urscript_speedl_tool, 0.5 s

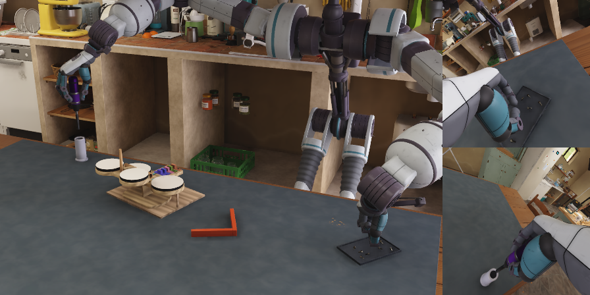R -541 529 1860, -3 100 1, -94 -3 -34, 24, tips 22 36 153, 33 79 154, 9 82 154. L 414 758 1229, 4 100 3, -3 3 -100, 0, tips 24 -45 133, 27 -72 136, 9 -54 93. Base. Camera 1547, 0 37 93, 100 0 0

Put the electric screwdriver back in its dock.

speedl(in_tool([-0.001, -0.001, 0.033, -0.01, -0.01, 0.00]), a=5) # right
rq_move(236) # right
set_thumb([0.000, 0.000, 0.000]) # right
set_index([0.000, 0.000, 0.000]) # right
set_middle([0.000, 0.000, 0.000]) # right
speedl(in_tool([0.000, 0.000, 0.000, 0.00, 0.00, 0.00]), a=5) # left
rq_move(255) # left
set_thumb([0.000, 0.000, 0.000]) # left
set_index([0.000, 0.000, 0.000]) # left
set_middle([0.000, 0.000, 0.000]) # left
set_base([0.000, 0.000, 0.000])
